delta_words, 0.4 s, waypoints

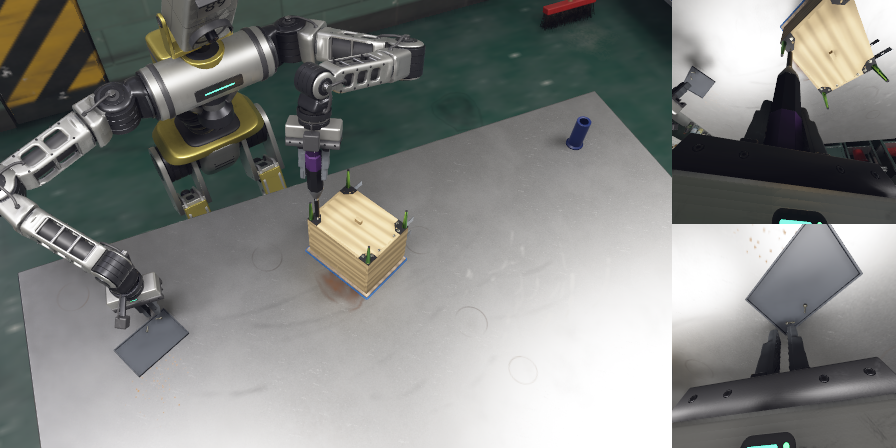R -434 1310 670, 12 99 6, -96 13 -25, 11. L -57 1053 861, -3 95 -31, 99 -1 -12, 34. Base. Camera 2148, -1 82 57, 100 1 0

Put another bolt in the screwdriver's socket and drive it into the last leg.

R left 24 down 24 near 6 tipnear 3 cw 10 tipleft 8 L up 1 ccw 1 close 10 B500500500
